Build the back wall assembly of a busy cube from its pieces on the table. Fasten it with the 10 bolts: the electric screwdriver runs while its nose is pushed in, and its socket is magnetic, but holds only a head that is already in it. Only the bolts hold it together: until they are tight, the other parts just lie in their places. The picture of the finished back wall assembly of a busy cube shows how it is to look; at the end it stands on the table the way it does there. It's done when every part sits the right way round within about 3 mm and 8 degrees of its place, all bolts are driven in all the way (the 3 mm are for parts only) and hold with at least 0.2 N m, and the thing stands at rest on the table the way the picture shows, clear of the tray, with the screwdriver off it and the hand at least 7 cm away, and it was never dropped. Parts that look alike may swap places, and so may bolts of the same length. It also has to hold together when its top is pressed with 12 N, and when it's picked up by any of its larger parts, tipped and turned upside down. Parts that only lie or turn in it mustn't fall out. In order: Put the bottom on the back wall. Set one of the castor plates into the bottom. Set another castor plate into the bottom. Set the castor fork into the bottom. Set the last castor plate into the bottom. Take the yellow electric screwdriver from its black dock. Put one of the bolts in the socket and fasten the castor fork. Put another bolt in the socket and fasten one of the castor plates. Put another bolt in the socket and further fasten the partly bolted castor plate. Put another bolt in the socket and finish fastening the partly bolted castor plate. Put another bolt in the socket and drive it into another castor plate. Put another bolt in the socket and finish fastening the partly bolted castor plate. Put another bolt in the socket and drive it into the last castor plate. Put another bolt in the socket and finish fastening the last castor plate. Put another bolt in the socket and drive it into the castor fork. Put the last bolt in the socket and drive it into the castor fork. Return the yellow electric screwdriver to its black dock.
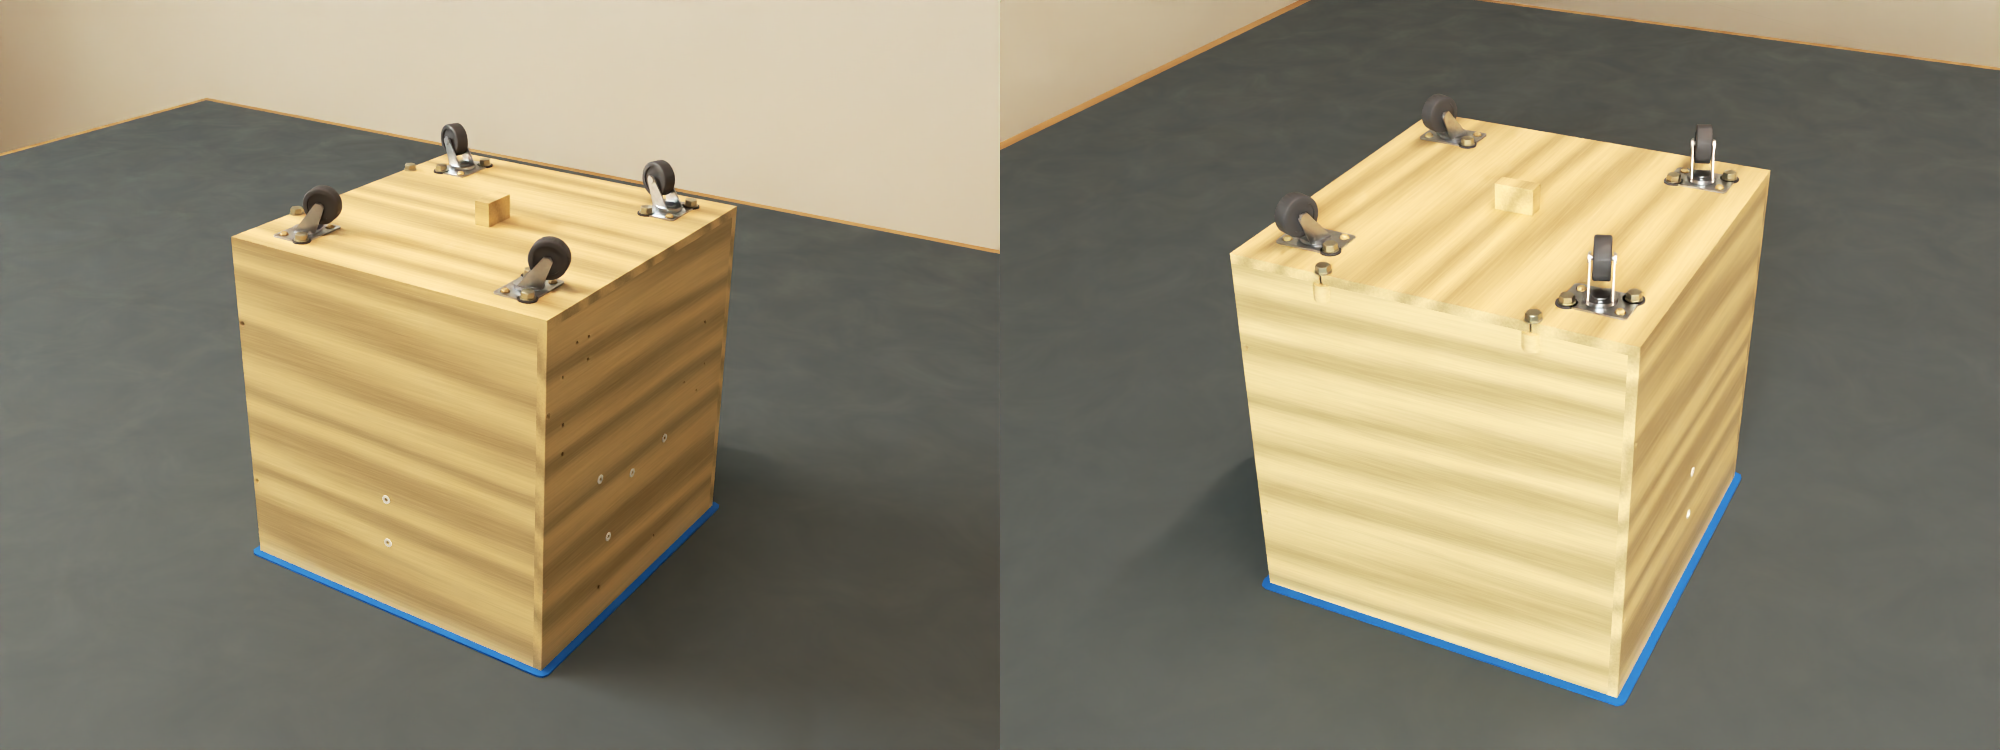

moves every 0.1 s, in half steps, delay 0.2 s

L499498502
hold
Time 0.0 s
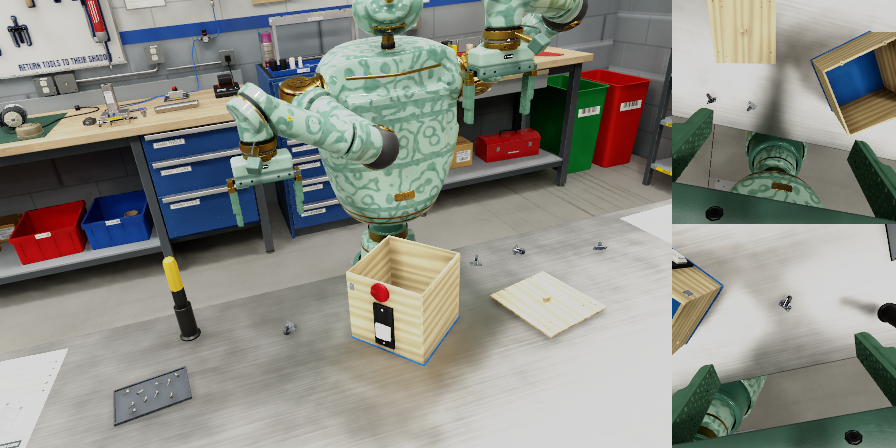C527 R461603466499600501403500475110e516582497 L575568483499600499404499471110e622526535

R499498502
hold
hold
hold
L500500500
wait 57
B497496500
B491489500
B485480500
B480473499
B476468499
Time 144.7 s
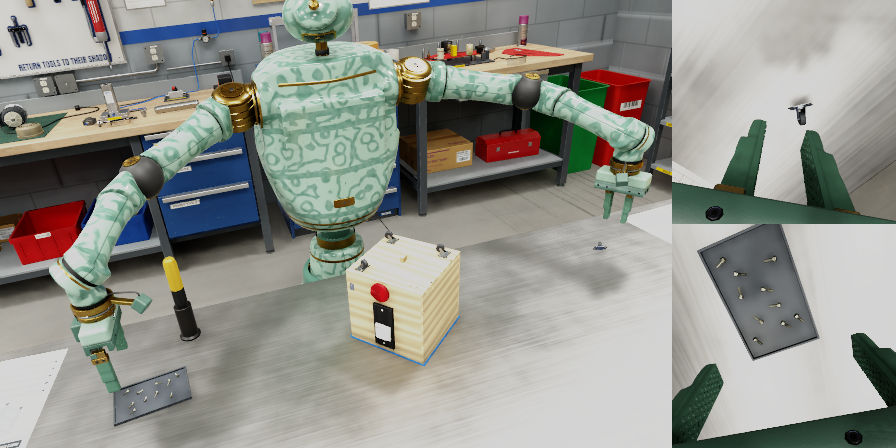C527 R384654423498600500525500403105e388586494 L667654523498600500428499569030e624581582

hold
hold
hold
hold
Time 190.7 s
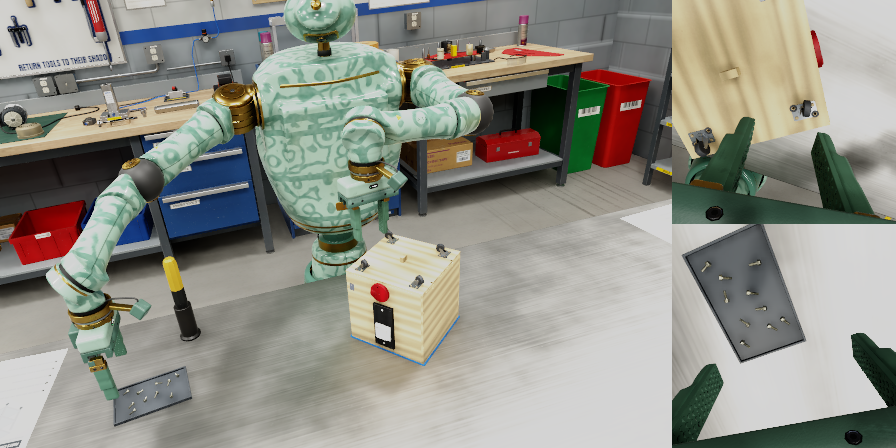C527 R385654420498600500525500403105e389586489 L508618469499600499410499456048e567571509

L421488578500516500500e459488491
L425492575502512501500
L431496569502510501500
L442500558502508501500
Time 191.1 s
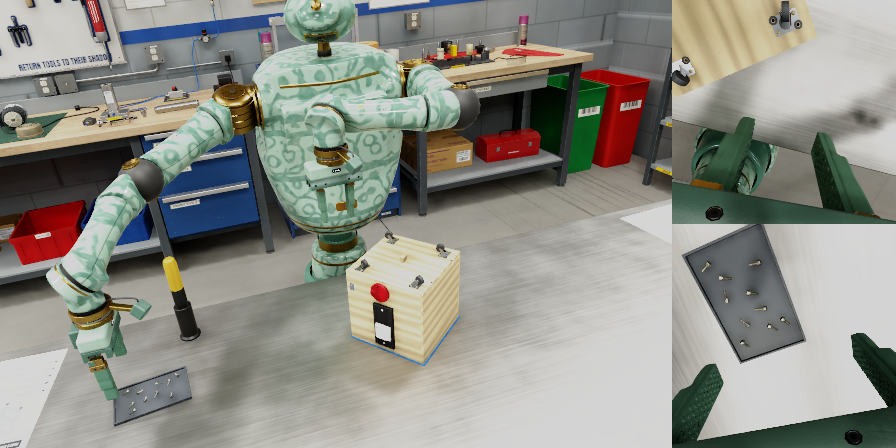C527 R385654420498600500525500403105e389587489 L492615485500600499406499467048e560567507

L460502540
L478500523499502502500e484506499
hold
hold
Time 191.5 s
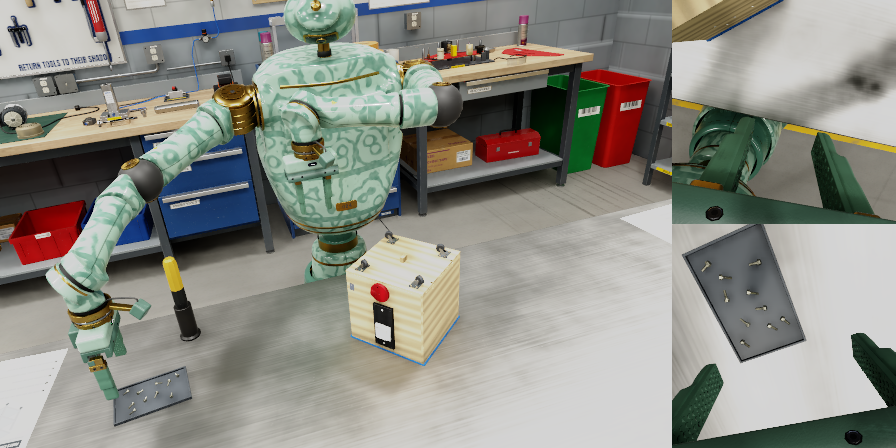C527 R385654420498600500525500403105e389587489 L481615496500600499404500471048e551565506

hold
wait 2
R502498501
R504498501 B500499500
B500498500
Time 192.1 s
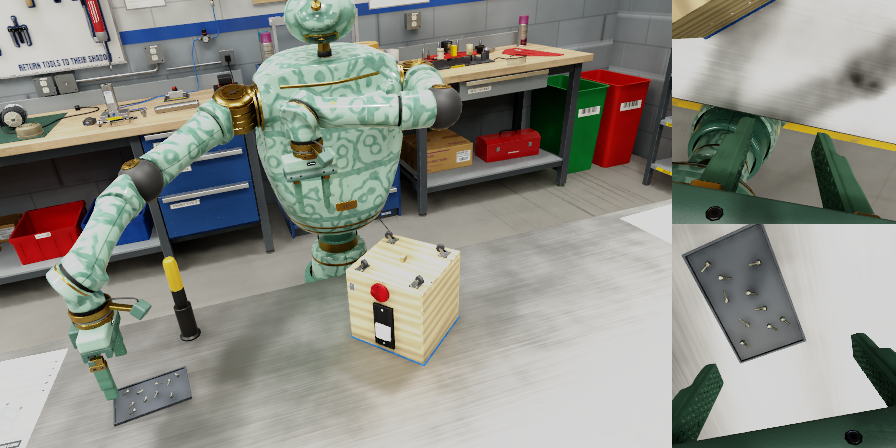C527 R385654420498600500525500403105e389587489 L480615496499600499404499471048e550566506

R503500503 B500497500
R507500504 L499500502 B500496500
R510498503 B500496500
R510498503 B500495500
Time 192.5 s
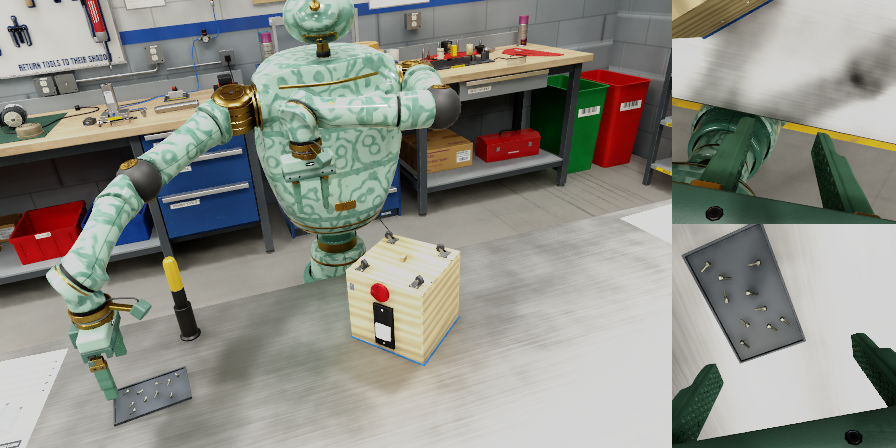C527 R385654420498600500525500403105e388587490 L480615496499600499404499471048e549566506

R511498504 B499494500
R513500504 B499493500
R515500505 B500493500
R515498505 B500492500
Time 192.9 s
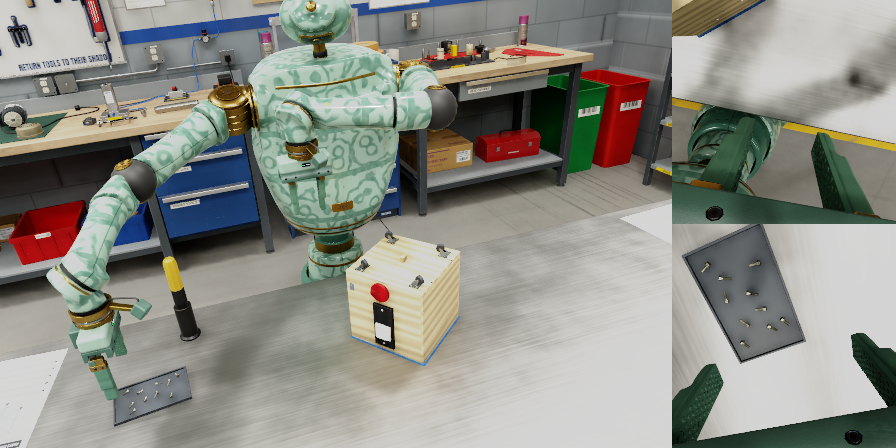C527 R385654420498600500525500403105e385587490 L477615495499600499404499471048e547566505

R518498503 B500491500
R517498505 B500491500
R519500506 B499490499
R523498507 B499489500
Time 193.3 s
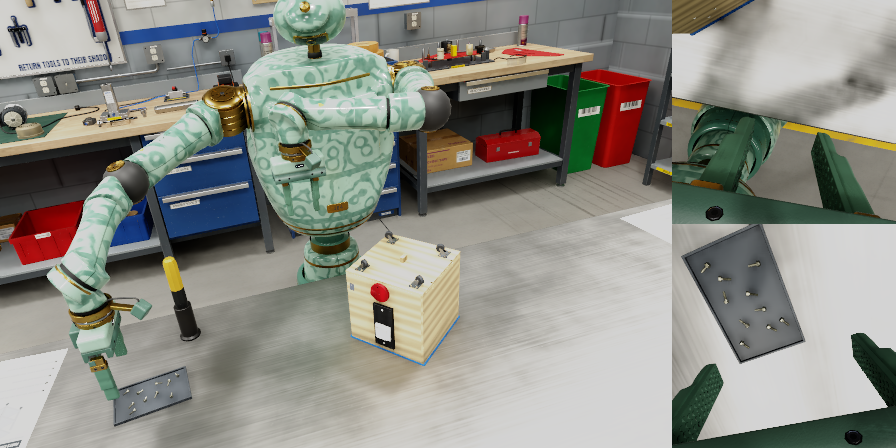C527 R385654420498600500525500403105e381587489 L474615495499600499404499471048e544566505

R521498506 B500489500
R524500505 B500488500
R525500506 B499488500
R525500508 B499487500
